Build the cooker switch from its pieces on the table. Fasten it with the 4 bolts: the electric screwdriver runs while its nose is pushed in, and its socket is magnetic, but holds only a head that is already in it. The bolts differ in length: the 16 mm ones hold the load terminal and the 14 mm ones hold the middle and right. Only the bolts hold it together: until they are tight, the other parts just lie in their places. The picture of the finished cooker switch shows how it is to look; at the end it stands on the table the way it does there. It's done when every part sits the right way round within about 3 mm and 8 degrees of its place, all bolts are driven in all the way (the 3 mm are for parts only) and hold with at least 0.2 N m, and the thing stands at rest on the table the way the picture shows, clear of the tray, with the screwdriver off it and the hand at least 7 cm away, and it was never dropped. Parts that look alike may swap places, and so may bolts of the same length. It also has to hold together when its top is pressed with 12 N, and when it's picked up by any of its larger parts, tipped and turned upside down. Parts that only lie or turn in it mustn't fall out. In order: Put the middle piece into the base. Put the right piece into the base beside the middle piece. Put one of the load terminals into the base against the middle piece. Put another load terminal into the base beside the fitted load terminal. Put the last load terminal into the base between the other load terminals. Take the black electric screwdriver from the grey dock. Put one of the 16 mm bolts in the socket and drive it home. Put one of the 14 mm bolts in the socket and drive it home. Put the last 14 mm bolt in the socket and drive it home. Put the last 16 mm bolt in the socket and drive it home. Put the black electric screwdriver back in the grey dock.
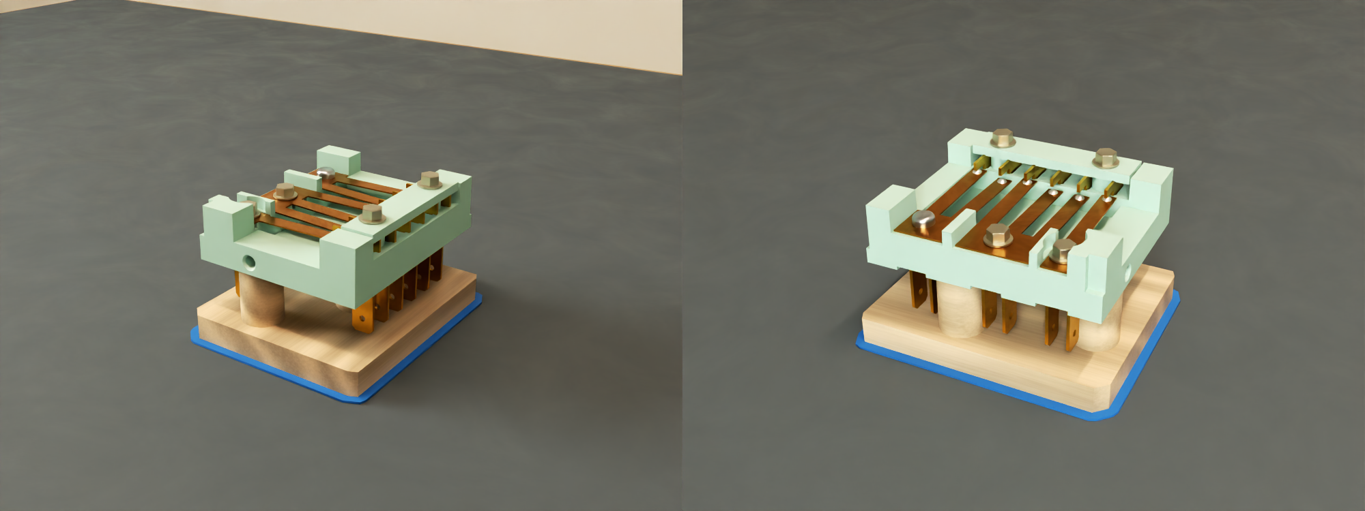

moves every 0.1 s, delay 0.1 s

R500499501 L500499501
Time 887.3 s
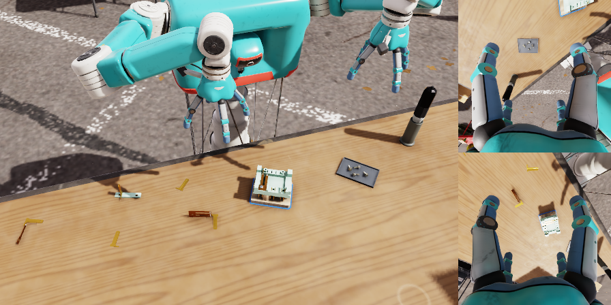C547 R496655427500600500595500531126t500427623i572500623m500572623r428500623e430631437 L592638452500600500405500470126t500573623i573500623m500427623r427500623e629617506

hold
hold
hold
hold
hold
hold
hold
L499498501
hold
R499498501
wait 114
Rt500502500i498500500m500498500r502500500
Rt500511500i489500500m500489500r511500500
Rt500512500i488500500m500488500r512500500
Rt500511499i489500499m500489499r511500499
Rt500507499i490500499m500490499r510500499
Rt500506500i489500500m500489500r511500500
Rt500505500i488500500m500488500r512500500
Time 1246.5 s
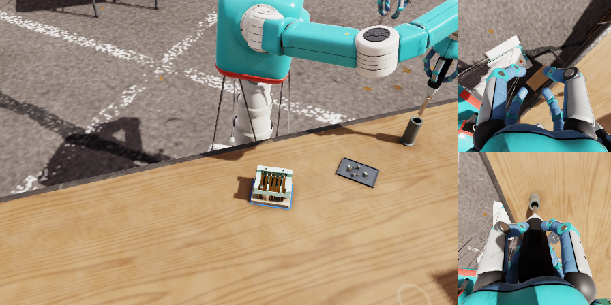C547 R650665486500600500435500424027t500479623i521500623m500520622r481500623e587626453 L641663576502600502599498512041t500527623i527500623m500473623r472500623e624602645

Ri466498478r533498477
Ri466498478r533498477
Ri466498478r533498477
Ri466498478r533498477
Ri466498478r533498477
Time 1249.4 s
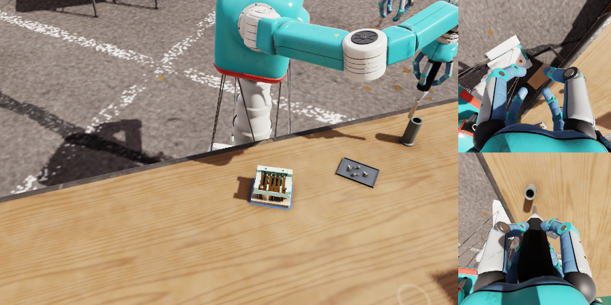C547 R639665480500600500430500429027t500479623i521500623m500520622r481500623e575624446 L641663569502600501600498505041t500527623i527500623m500473623r472500623e626602639

R484497483500505500500i466497478m501469480r533498477 L497499481500504499500 B493496445
R484497484500504500500i466497478m501469480r533498477 L496499482500504500500 B492495437
R483497485500504500500i466497478m501469480r533497477 L494498482500504500500 B491493428
R482497486500503500500i466497478m501469480r533497477 L493498483500504500500 B490490421
R481497487500503500500i466497478m501469480r533497477 L492498483499504500500 B490488413
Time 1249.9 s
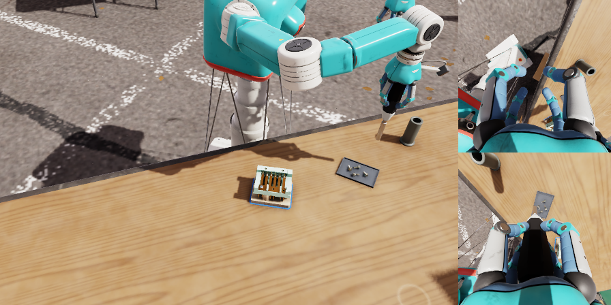C547 R606665456501600500413500451027t500479623i521500623m500520622r481500623e537624438 L632663541502600501598498478041t500527623i527500623m500473623r472500623e633604613

R481497488500503500500i466497478m501469480r533497477 L491498484499503500500 B490486407
R483497490500503500500i466497478m501469480r533497477 L491498486500503500500 B490483407
R489497493i466497478m501469480r533497477 L493498491 B490480408
R493497496i466497478m501469480r533497477 L495498496 B490478408
R496497497i466497478m501469480r533497477 L496499497 B491475414
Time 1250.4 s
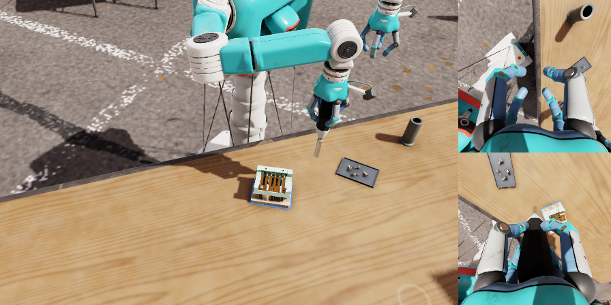C547 R558665440501600500402501481027t500479623i521500623m500520622r481500623e487624445 L610663512502600500585498447041t500527623i527500623m500473623r472500623e633605580

R502497499500499500500i466497478m501469479r532497477 L498499500500499500500 B491472420
R507497498500498500500i466497478m501469480r532497477 L501499503500498500500 B492469430
R514497500500497500500i466497478m501469480r532497477 L506498507499496500500 B492467438
R514497498500496500500i466497478m501469480r532497477 L507498508500496500500 B493465449
R518497499500495500500i466497478m501469479r532497477 L509498509500496500500 B494463460
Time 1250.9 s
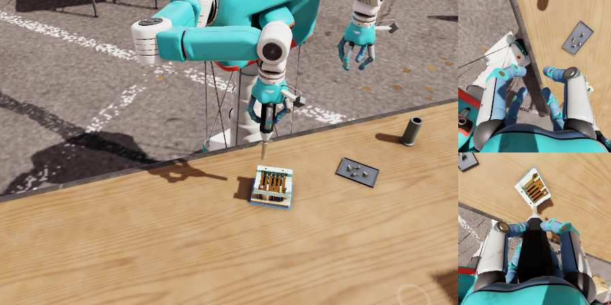C547 R525665438501600500400501503027t500479623i521500623m500520622r481500623e457625461 L591663497502600499572498430041t500527623i527500623m500473623r472500623e630604558

R520497498499495500500i466497478m501469480r532497477 L510499510500495500500 B495461473
R525498498499495500500i466497478m501469480r532497477 L514499511500494500500 B496459490
R527497500500495500500i466497478m501469480r532497477 L515498512500494500500 B501458493
R516496501500496500500i466497478m501469480r532497477 L508498508 B514457484
R500498497500499500500i466497478m501469480r532497477 L499499498 B529456481
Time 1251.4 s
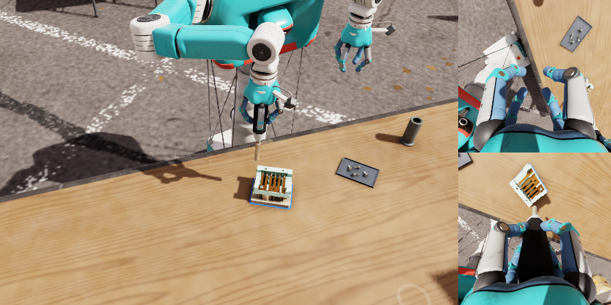C547 R521665437500600500400500506027t500480623i521500623m500520622r481500623e456625467 L589663494502600499570498429041t500527623i527500623m500473623r472500623e634603550

R492501494500502500500i466497478m501469480r532497477 L496501491501501500500 B539457472
R488499500500503500500i466497478m501469480r532497477 L493499494500503500500 B542457468
Ri466497478m501469480r532497478 B536456477
R504496501500499500500i466497478m501469480r532497478 L501497505500499500500 B523454495
R519495499500495500500i466497478m501469480r532497478 L512497511500495500500
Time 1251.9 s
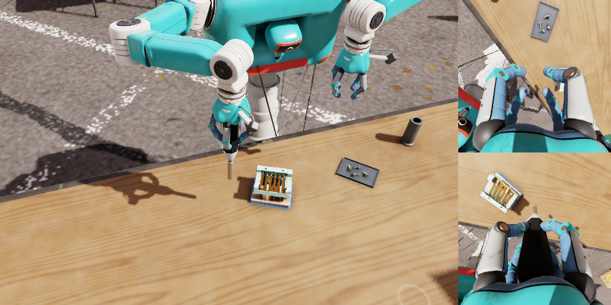C547 R502666419500600500403500525027t500479623i521500623m500520622r481500623e444625461 L580663463502600499555498416041t500527623i527500623m500473623r472500623e634603510

R527494498499493500500i466497478m501469480r532497478 L518497514499493500500
R526495501i466497478m501469480r532497478 L516497511
R492497501500502500500i466497478m502469480r532497478 L495500499500502500500
R472500502500505499500i466497478m502469480r532497478 L481499491501505499500
R483498504i466497478m502469480r532497478
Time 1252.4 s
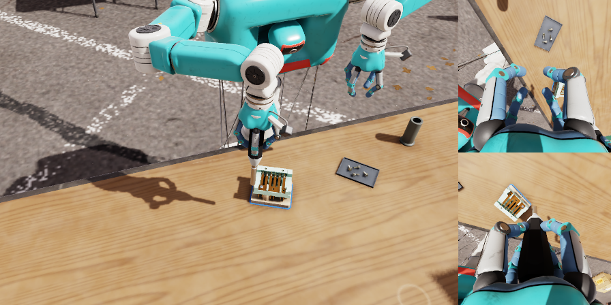C547 R515665415500600500401500516027t500480623i521500623m500520622r481500623e455626454 L588663466502600499562498422041t500527623i527500623m500473623r472500623e640603515

R505496503500499500500i466497478m502469480r532497478 L504497504499499500500
R512497500i466497478m502469480r532497478 L508499504499498501500
R507498498500499501500i466497478m502469480r532497478 L504499502500498500500
Ri466497478m502469480r532497478 L501499502
R499497503500500500500i466497478m502469480r532497478 L499498502500501500500 B500500499
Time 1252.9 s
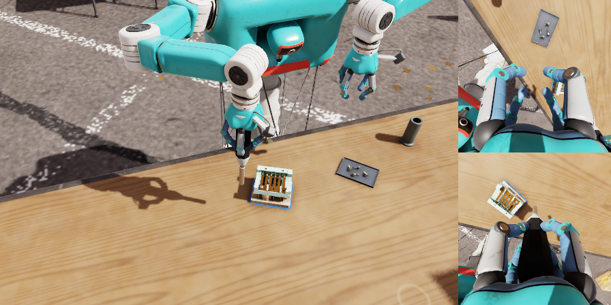C547 R511666416500600500402500518027t500480623i521500623m500520622r481500623e452626456 L586663464502600499561498420041t500527623i527500623m500473623r472500623e639603512

R497497503i466497478m502469480r532497478 L498498501
R496497501500501499500i466497478m502469480r532497478 L497499500
Ri466497478m502469480r532497478
Ri466497478m502469480r532497478
R501498500i466497478m502469480r532497478
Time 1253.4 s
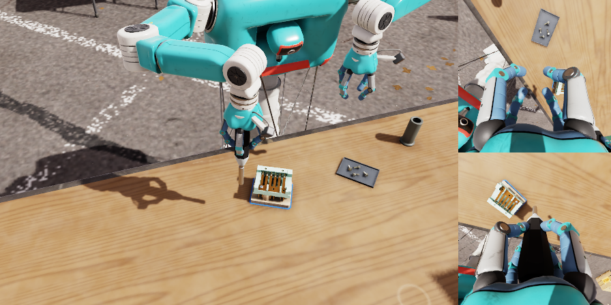C547 R511665416501600500402501519027t500480623i521500623m500520622r481500623e451626456 L585663464502600499560498420041t500527623i527500623m500473623r472500623e639603512

Ri466497478m502469480r532497478
Ri466497478m502469480r532497478
R501496502i466497478m502469480r532497478 L501498502
Ri466497478m502469480r532497478
Ri466497478m502469480r532497478
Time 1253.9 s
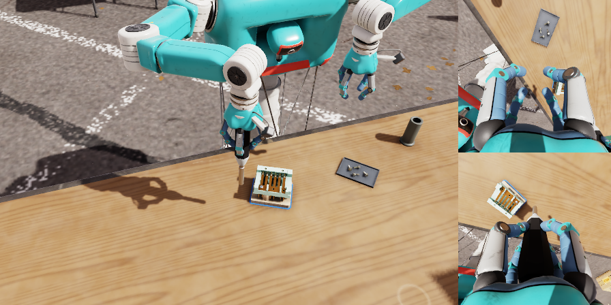C547 R511665416501600500402501519027t500480623i521500623m500520622r481500623e452626456 L585663464502600499560498420041t500527623i527500623m500473623r472500623e639603512

Ri466497478m502469480r532497478
Ri466497478m502469480r532497478
Ri466497478m502469480r532497478
Ri466497478m502469480r532497478
Ri466497478m502469480r532497478
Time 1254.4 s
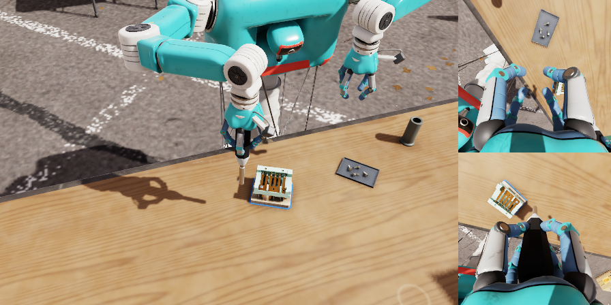C547 R511665416501600500402501519027t500480623i521500623m500520622r481500623e452626456 L585663464502600499560498420041t500527623i527500623m500473623r472500623e639603512

Ri466497478m502469480r532497478
Ri466497478m502469480r532497478
Ri466497478m502469480r532497478
Ri466497478m502470480r532497478
Ri466497478m502470480r532497478
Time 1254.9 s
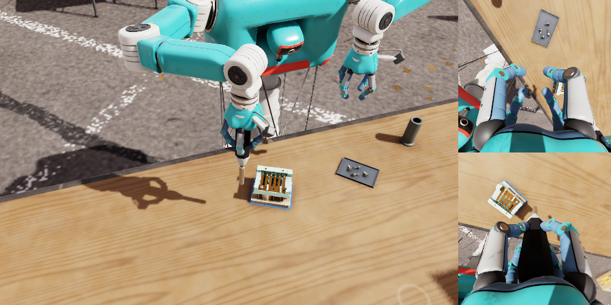C547 R511665416501600500402501519027t500480623i521500623m500520622r481500623e452626456 L585663464502600499560498420041t500527623i527500623m500473623r472500623e639603512

Ri466497478m502470480r532497478
Ri466497478m502470481r532497478
Ri466497478m502470481r532497478
Ri466497478m502470481r532497478
Ri466497477m502470480r532497478
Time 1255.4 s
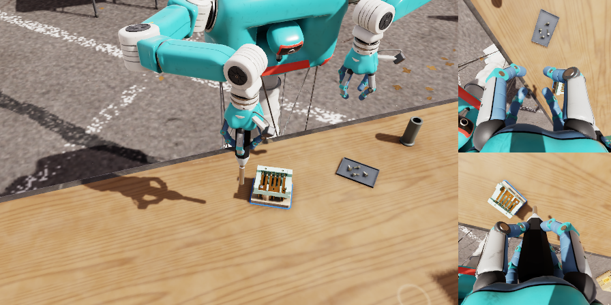C547 R511665416501600500402501519027t500480623i521500623m500520622r481500623e452626456 L585663464502600499560498420041t500527623i527500623m500473623r472500623e639603512

Ri466497477m502470480r532497478
Ri466497477m502470480r532497478
Ri466497477m502470480r532497478
Ri466497477m502470480r532497478
Ri466497477m502470480r532497478
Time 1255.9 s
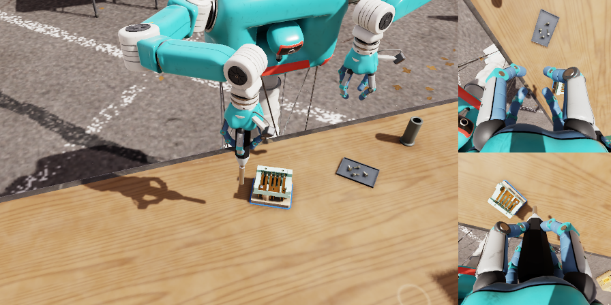C547 R511665416501600500402501519027t500480623i521500623m500520622r481500623e452626456 L585663464502600499560498420041t500527623i527500623m500473623r472500623e639603512

Ri466497477m502470480r532497478
Ri466497477m502470480r532497478
Rt500525485i466497477m502470480r532497478
Ri466497477m502470480r532497478
Ri466497477m502470480r532497478
